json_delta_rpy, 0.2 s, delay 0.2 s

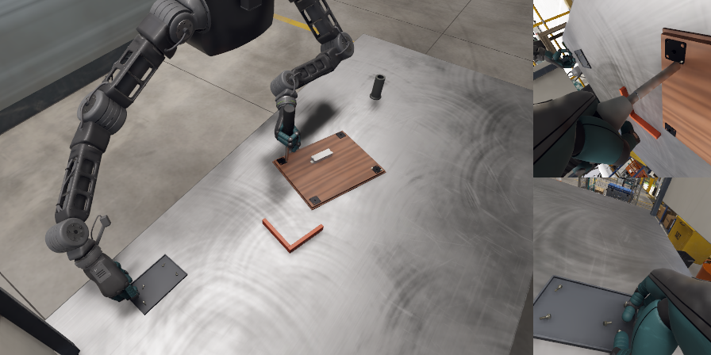R 391 -743 20, 4 26 -96, 99 -17 0, 6, tips 17 32 106, 18 63 108, 6 43 74, -10 40 66. L 445 -128 134, 97 -6 -25, 14 93 33, 0, tips 37 -65 102, 20 -35 72, 6 -34 71, -9 -30 67. Base. Camera 936 -801 962, -45 47 -76, 72 69 0

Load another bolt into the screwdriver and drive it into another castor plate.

{"left": {"position": {"x": 0.3, "y": -0.8, "z": 2.7}}}
